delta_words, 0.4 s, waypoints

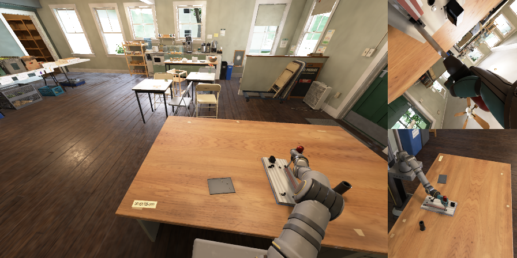R 662 578 550, 92 5 39, -39 7 92, 0, tips 30 55 86, 16 30 60, 5 29 59. Base. Camera 732, 0 59 80, 100 0 0

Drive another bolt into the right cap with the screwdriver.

R down 5 tipaway 0t498507495i502507483m500510487 B500500500
